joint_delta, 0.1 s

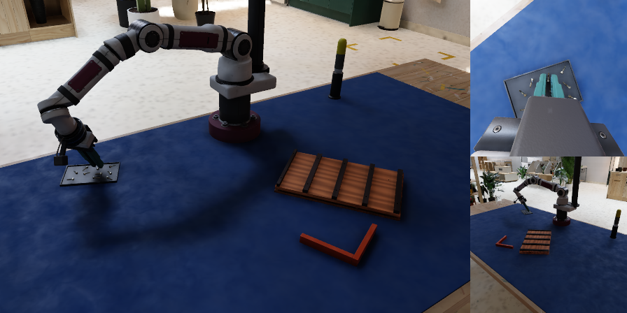R joints 81 70 53 -46 98 121, 9 -455 26, -33 34 -88, 72 69 0, 9. Camera 1036 -634 653, -72 45 -53, 52 85 1

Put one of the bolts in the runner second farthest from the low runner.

R500509497503491505501
